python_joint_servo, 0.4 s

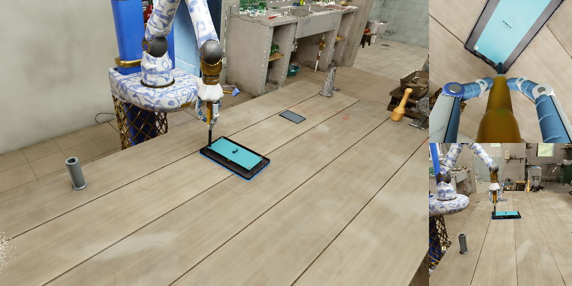R joints -10 25 -18 115 13 42 62, 470 -28 155, 0 2 -100, 22 -98 -2, 22, tips 0 -20 146, 15 10 146, -16 9 146. Torso joints 531. Base. Camera 1153 -641 679, -60 56 -57, 66 75 4
arm.servo_j([-0.181, 0.432, -0.314, 2.001, 0.227, 0.737, 1.076])
arm.gripper.move(0.022)
arm.move_thumb(0.000, -0.020, 0.146)
arm.move_index(0.015, 0.010, 0.146)
arm.move_middle(-0.016, 0.009, 0.146)
torso.move(0.531)
base.move(0.000, 0.000, 0.000)

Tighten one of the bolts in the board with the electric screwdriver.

arm.servo_j([-0.170, 0.464, -0.303, 2.008, 0.246, 0.692, 1.059])
arm.gripper.move(0.027)
arm.move_thumb(0.000, 0.013, 0.124)
arm.move_index(-0.023, -0.013, 0.111)
arm.move_middle(0.022, -0.013, 0.111)
